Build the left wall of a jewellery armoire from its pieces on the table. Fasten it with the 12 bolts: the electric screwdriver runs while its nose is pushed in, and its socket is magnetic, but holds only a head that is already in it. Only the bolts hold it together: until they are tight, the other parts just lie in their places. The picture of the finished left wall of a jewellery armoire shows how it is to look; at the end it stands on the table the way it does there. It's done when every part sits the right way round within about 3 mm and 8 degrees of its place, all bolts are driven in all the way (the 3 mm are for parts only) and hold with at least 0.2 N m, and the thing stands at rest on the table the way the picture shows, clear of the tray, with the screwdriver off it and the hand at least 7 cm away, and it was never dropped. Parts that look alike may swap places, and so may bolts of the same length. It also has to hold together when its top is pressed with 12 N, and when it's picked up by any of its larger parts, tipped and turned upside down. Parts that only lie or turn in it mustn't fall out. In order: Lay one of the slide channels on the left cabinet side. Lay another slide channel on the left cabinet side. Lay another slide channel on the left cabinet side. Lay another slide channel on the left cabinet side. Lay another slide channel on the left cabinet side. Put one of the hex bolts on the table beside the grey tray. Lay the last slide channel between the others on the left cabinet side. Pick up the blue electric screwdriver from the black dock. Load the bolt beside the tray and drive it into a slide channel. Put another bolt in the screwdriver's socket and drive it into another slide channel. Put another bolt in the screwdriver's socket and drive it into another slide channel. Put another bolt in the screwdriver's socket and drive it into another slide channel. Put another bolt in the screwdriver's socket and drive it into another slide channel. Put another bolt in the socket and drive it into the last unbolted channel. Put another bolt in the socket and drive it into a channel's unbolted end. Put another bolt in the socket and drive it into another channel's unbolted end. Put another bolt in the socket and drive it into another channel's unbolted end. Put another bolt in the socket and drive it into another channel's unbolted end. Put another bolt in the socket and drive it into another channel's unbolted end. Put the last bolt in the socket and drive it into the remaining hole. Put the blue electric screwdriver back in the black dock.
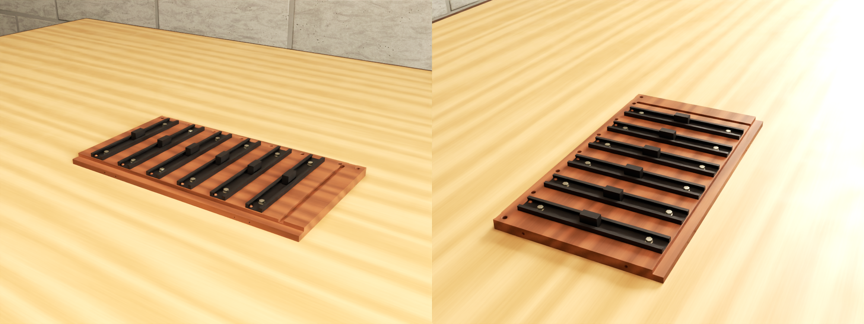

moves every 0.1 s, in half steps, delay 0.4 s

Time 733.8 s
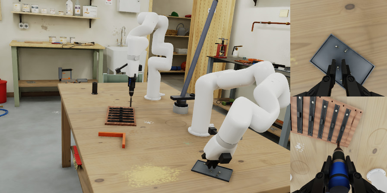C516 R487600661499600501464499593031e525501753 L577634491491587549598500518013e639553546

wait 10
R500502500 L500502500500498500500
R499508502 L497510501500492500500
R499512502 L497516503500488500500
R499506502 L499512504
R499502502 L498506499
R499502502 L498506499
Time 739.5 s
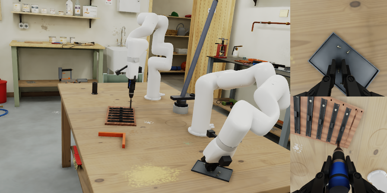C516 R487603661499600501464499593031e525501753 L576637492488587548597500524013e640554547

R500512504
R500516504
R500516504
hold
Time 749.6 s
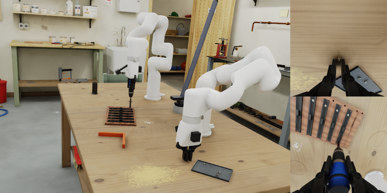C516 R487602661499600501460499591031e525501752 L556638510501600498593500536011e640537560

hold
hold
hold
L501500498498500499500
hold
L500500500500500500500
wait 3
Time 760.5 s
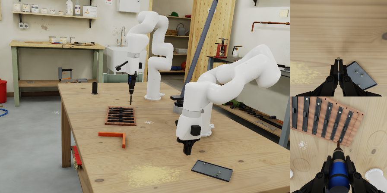C516 R488595657499600500461500592031e525501753 L554630512500600499593500536002e641535564

R511478417473538480500 L432490588530500511500
R509476418474540478500 L434492587530500511500
R511478417474538478500 L435488585529500513500e486528457
R513478413475536476500 L433488588529500513500
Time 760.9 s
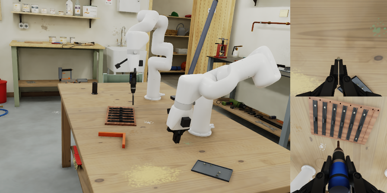C516 R490590641506599487479514597031e524501747 L543625528494599516593500536002e641537562

R511480412477534475500 L433490588527500512500
R509482418481530476500 L435490585526500512500
R511488423482526479500 L437490579522500510500e469526452
R509496435487520484500 L444490571518500509500
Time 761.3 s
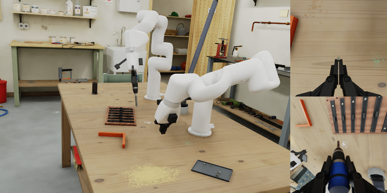C516 R493585624515593466510533594031e523501740 L529622546486592536593500537002e638541553

R510508450491514488500 L449492564515500506500
R508516467494508493500 L461494549509500503500
R506518479 L473496533
R502510488498500499500 L487500517
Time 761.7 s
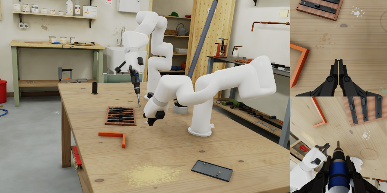C516 R495582607521585451535540585031e521503731 L515620564480583551593500536002e632546543

L495500507
R500500500
hold
hold
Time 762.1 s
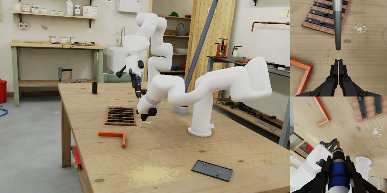C516 R496586600522582447541541582031e520505725 L508619573479580556593499536002e625547537

hold
hold
hold
hold
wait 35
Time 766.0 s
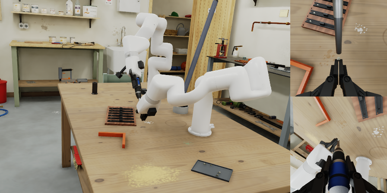C516 R496586600522582447540541582031e520505724 L507619574479580556593500536002e624547536

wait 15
R500500500
R502508494
R504514489
R503514491
R502506494
R501502498
R501500498
hold
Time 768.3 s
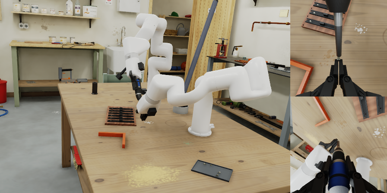C516 R497588598522582448540541582031e520505722 L507619574479580556593500536002e624547536

R498500499
R501500498
R501502498
hold
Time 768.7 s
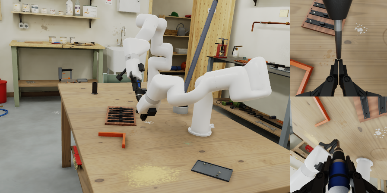C516 R497589598522582447540541582031e520506721 L508619574479580556593500536002e624547536

L500498500
hold
hold
hold
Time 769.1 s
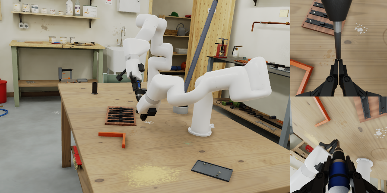C516 R497590597522582447540541582031e520506721 L508619574479580556593500536002e624547536

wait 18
R500500500499496504500
R501502498496484511500
R501502498492468521500
R501502496488450534500
R503502497481434546500
R505502498478422554500
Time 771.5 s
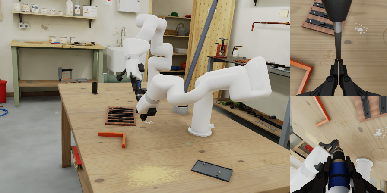C516 R497590597522582447539542582031e520506721 L508619574479580556593500536002e624547536

R503500499478422554500
R503500499478420554500
R503500499480426550500e504500500
R503500499482430549500
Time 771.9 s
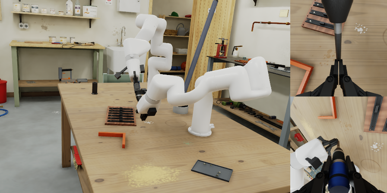C516 R498590597521582447498554584031e520506721 L508619574479580556593500536002e624547536

R503500499487450536500
R500500500497488508500
R500502500503512492500
R501500498
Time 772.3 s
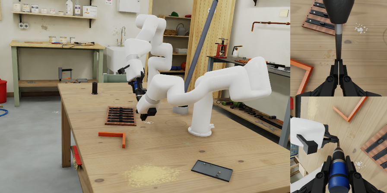C516 R498590597520582446435552555031e520506721 L507619574479580556593500536002e624547536

hold
hold
hold
hold
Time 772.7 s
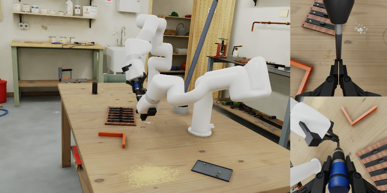C516 R498589597519582446421546541031e520506721 L508619574479580556593500536002e624547536

hold
hold
hold
hold
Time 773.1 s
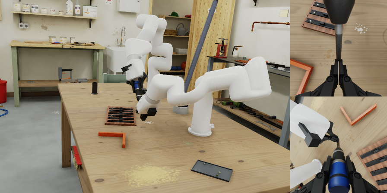C516 R498589597519582446422546542031e520506721 L507619574479580556593500536002e624547536

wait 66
L500500500502500501514
L500500500502500501509
hold
hold
R499492502 L501500496
R497482509 L508498484
R492474521503502499500 L516496468498498499497
R487472542510508497500 L531500450496494492507
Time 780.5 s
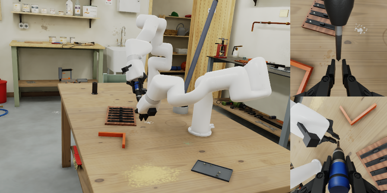C516 R498590597519582446422546542031e520506721 L507619574478580556593500536015e624547536

R484480567518514496500 L545504440496490482500e523486525
R483492587527520497500 L561508427491482471500
R484502596533526497500 L570510426488478462500
R482508600539532499500 L573510424486472457500
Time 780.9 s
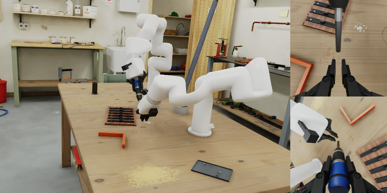C516 R498587599519582446422546543031e520505724 L509619570478580556593500537011e627548538

R482508602542536501500 L574510425482468455500e488440538
R482510602542536503500 L576510428479464454500
R480514606541536504500 L579510425476462451500
R479520599536534507500 L577510424471460451500
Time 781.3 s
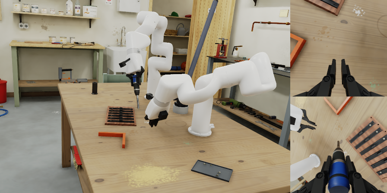C516 R495585616514590460431538562031e522502735 L521620556488586549586485548012e631541545

R484528584530528507500 L577510424469460452500e452440533
R490544556521520506500 L575512423465460455500
R495550526511510504500 L573512422466462460500
R501544509506504502500 L574512425464464463500
